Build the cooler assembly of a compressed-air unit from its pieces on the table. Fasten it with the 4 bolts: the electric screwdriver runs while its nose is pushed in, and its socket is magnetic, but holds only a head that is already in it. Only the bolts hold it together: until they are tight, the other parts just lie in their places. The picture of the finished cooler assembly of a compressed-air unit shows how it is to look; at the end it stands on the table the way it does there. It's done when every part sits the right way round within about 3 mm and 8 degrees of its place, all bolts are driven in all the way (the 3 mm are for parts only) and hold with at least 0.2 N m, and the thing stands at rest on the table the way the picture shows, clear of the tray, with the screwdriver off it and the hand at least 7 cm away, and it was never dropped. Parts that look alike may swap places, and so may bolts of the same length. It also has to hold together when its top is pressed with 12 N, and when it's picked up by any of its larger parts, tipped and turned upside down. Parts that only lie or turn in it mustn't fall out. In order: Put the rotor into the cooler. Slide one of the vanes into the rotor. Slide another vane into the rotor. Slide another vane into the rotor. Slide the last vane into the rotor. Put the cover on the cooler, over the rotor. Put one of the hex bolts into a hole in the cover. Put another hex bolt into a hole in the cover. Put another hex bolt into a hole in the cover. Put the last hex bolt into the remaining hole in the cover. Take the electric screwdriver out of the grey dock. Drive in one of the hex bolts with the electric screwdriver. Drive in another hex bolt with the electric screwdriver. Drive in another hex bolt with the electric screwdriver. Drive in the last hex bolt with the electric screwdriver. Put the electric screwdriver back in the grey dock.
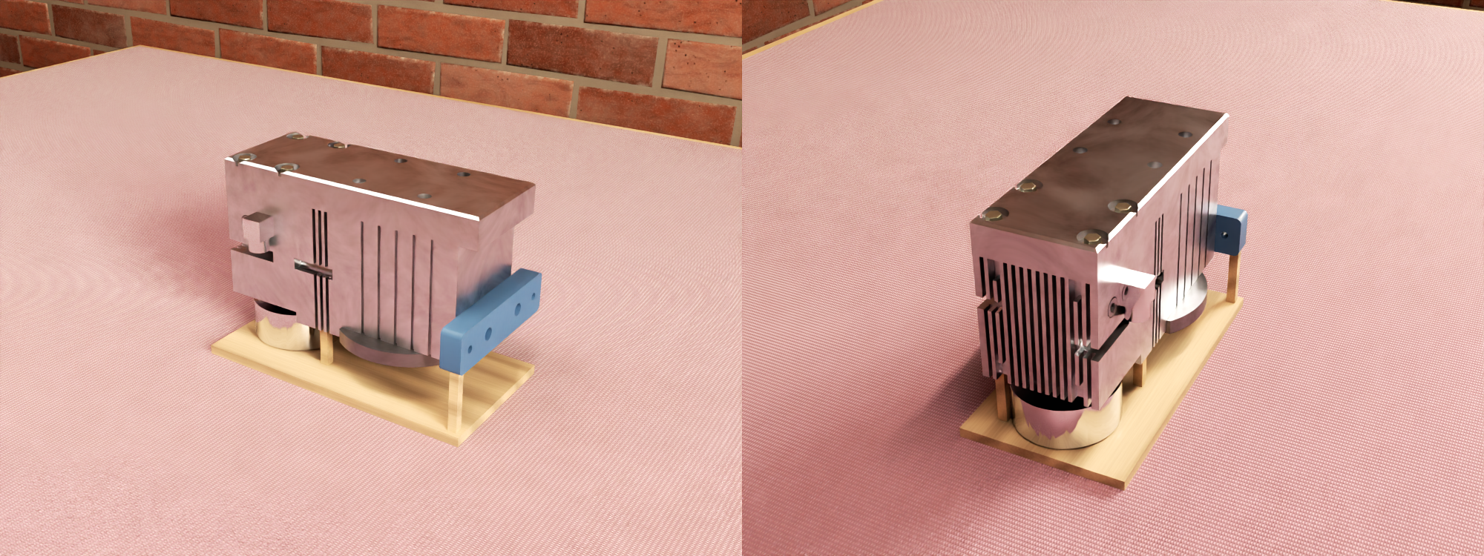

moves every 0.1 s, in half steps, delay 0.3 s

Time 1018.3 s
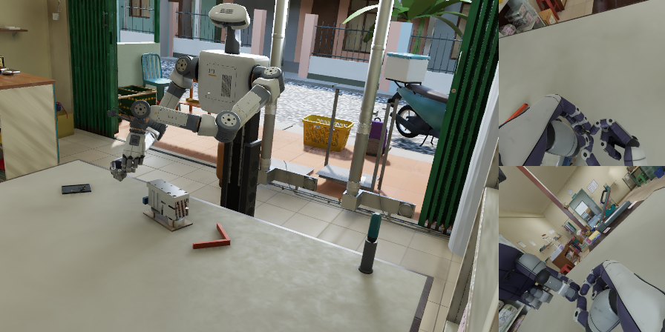C520 R397652631558509419419500441001t518536605i518559607m506545566r490542559l478540554e395644765 L397647631482593532493467594003t515462624i524444625m506444625r490460566l479461559e486605652

R501500502m500500502l500500502
R497500505t500499500m500500502r499500502l500500502
R493498512m500500502
R484496524m500500502
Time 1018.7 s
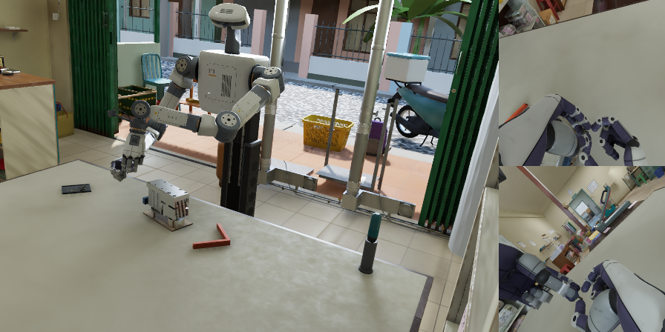C520 R397652631558509419419500441006t517532606i518563607m506544570r490542563l479538557e395644765 L397647631482593532493467594003t515462624i524444625m506444625r490460566l479461559e486605652

R477496534m500500502r500499501l500501501
R471498542
R474498539m500500502r500499501
R483498526
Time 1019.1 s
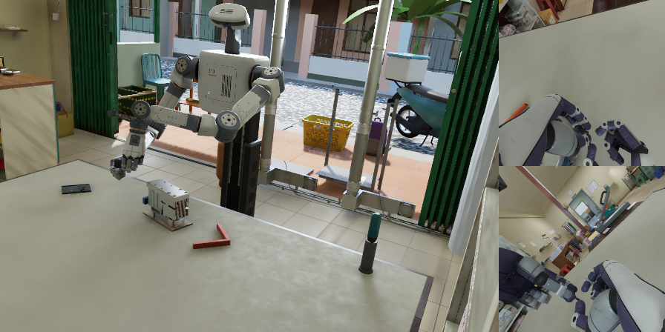C520 R394652634558509419419500442007t517532606i518563607m506544572r490541564l479538558e394644768 L397647631482593532493467594003t515462624i524444625m506444625r490460566l479461559e486605652

R491496513r500500501
hold
hold
hold
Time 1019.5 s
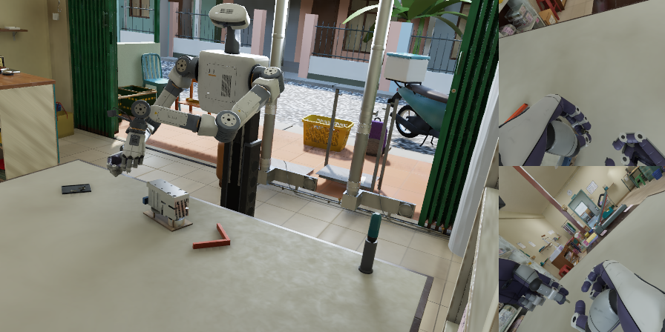C520 R390652641558509419419500441007t517532606i518563607m507544574r490540566l479539559e387640775 L396647631482593532493467594003t515462624i524444625m506444625r490460566l479461559e486605652

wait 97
R501498502501500502500 L504500499
R502494506501498504500 L513496494
R506486513504496507500 L526494488
R509474522507492515500 L544490478498500499500
